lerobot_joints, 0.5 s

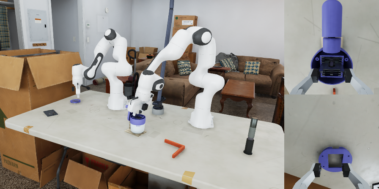R joints 17 -37 -116 151 -68 34 -169, 101 -740 56, 4 3 -100, 75 66 5, 42. L joints 21 9 24 143 20 22 -77, 404 6 141, -4 -23 -97, -97 22 -2, 49. Camera 1617 576 662, -87 -39 -28, -42 91 4
{"right_j1.pos": 17.0, "right_j2.pos": -36.9, "right_j3.pos": -115.7, "right_j4.pos": 150.8, "right_j5.pos": -68.4, "right_j6.pos": 33.7, "right_j7.pos": -169.3, "right_grip.pos": 53, "left_j1.pos": 21.1, "left_j2.pos": 9.0, "left_j3.pos": 23.8, "left_j4.pos": 143.5, "left_j5.pos": 20.5, "left_j6.pos": 21.5, "left_j7.pos": -77.2, "left_grip.pos": 61}

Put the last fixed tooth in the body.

{"right_j1.pos": 17.0, "right_j2.pos": -36.9, "right_j3.pos": -115.7, "right_j4.pos": 150.8, "right_j5.pos": -68.4, "right_j6.pos": 33.7, "right_j7.pos": -169.3, "right_grip.pos": 53, "left_j1.pos": 21.3, "left_j2.pos": 10.8, "left_j3.pos": 23.6, "left_j4.pos": 143.4, "left_j5.pos": 20.1, "left_j6.pos": 19.9, "left_j7.pos": -77.2, "left_grip.pos": 48}
